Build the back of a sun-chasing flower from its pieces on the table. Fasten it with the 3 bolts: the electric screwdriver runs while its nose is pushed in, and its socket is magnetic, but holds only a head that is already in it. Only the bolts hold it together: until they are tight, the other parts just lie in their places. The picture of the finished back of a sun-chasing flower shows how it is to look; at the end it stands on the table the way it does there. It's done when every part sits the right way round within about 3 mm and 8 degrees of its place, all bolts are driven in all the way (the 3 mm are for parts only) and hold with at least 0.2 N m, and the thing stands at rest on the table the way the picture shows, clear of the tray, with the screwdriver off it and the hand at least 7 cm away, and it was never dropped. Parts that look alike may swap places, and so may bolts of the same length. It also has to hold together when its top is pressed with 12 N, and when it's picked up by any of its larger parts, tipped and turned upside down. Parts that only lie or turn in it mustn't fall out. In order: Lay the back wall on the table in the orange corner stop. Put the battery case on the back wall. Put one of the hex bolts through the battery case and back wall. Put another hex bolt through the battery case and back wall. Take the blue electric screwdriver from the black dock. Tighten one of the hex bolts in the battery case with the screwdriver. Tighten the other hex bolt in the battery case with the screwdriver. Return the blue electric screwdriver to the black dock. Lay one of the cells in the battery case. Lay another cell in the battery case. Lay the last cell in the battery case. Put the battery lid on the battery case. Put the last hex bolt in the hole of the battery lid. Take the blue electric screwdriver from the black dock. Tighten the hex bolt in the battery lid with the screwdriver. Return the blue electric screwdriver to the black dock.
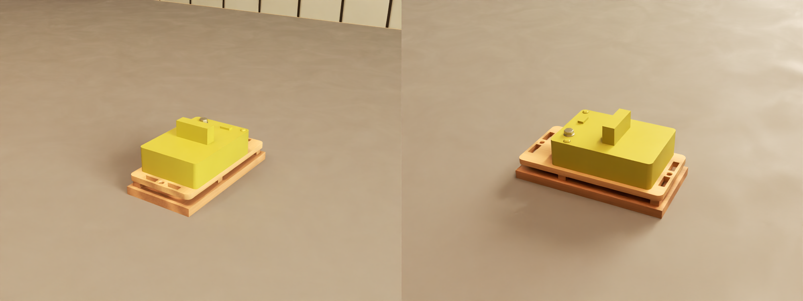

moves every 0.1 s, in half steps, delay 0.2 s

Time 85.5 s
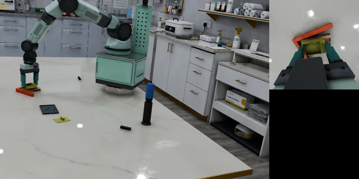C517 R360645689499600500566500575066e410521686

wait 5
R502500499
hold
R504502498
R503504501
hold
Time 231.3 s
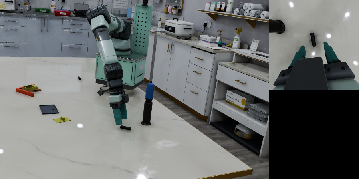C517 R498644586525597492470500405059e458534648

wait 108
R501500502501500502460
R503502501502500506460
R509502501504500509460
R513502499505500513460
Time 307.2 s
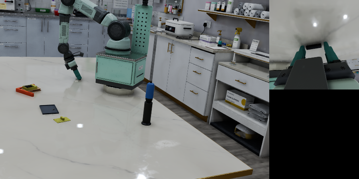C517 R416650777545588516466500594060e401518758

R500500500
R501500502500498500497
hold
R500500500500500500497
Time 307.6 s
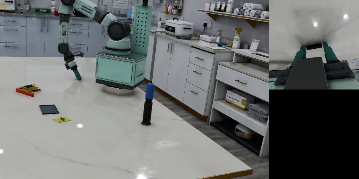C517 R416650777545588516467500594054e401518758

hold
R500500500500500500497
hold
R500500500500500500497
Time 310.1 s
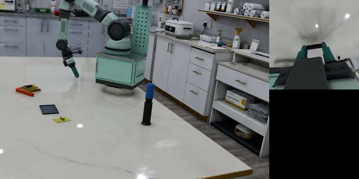C517 R412643768542590511476500597048e404510754

R447482418499530513500
R448486415501528513500
R447484407499528513500
R447486407499528513500
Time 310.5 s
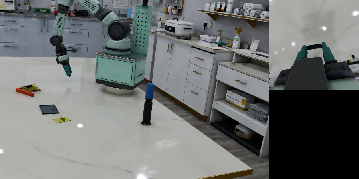C517 R401639751535594502497499600048e406506747

R449488411501530513500
R450492414501530513500
R448496415501528513500
R448498415503528512500
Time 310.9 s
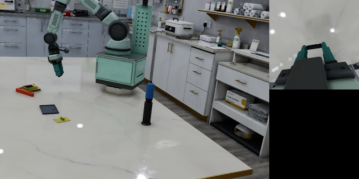C517 R390636731526596496518499598048e406504737

R449500417505528511500
R448500413505530513500
R449500417505528513500
R448502415505528513500
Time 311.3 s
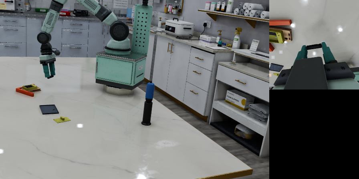C517 R381635715518598494536499593048e406504727

R449506413505528513500
R455508421506526510500
R461510430506524509500
R467508446505518507500
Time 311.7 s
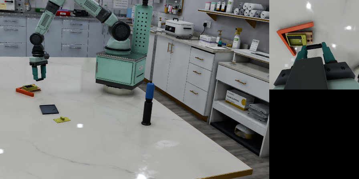C517 R369636695506600496556500583048e407509707

R477506464502512506500
R487502484502506504500
R496502495
hold
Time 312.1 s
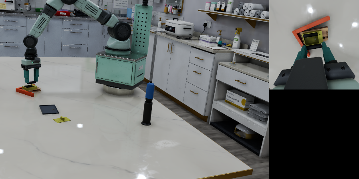C517 R363638686502600498566500575048e408513699

R500500500
hold
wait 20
R500502500502500499500
R500508500507500495500
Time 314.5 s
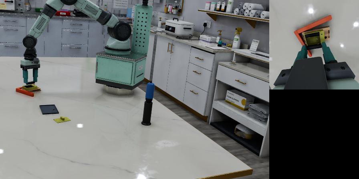C517 R362638685502600499566500575048e408513698

R500512500510500492500
R498514501511500489500
R498512501510500492500
R500506500
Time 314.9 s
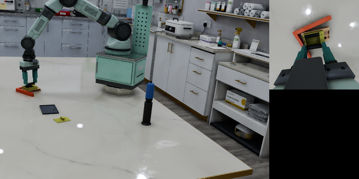C517 R362640685506600504566494575048e408516696

hold
hold
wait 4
R500504500
R499508498
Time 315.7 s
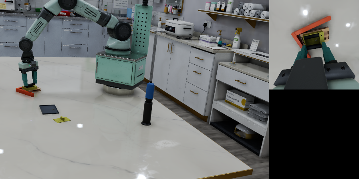C517 R362641685508599507566489575048e407519693

R497508499
R497506499498500501500
R499506498496500502500
R501506497495500504500
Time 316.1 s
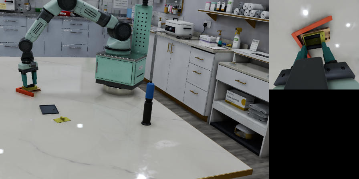C517 R362642685508599506566490575048e407520693

R500504500
R500504500497500503500
R500504500
R500504500
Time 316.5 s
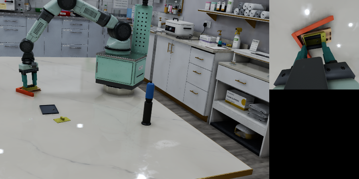C517 R362643685506600504566494575048e406520695

R500504500
R500506500
R500506500
R500506500
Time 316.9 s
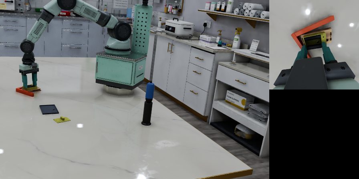C517 R362644685505600503566494575048e406520695

R500500500
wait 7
R500500500500500500506
hold
hold
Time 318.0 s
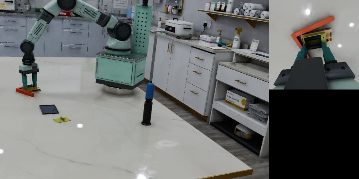C517 R362644685505600503566494575048e406520695

hold
R500500500
R500490500
R500478500
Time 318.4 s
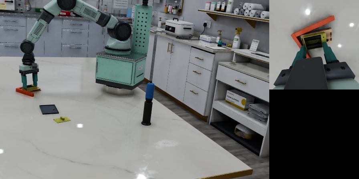C517 R362644685505600503566494575054e406520695

R500474500
R500476500
R500486500
R500494500
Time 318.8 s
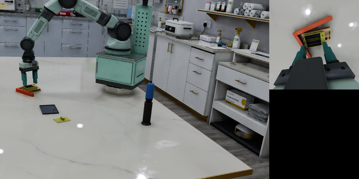C517 R362640685505600503566494575054e407517695

hold
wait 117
R500500504500502500500
R498498516500504500500
R494496533500508500500
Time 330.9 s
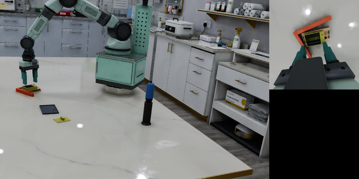C517 R362639685505600503566494575054e408516695

R491496553501514502500
R490496571502518504500
R490494588502522504500
R491494599503524501500
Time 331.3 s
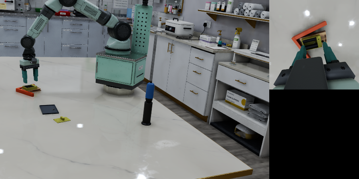C517 R361638693504600503572495569054e406514700

R490492608503526501500
R495492606503524503500
R502492607503526503500
R508492605503526503506
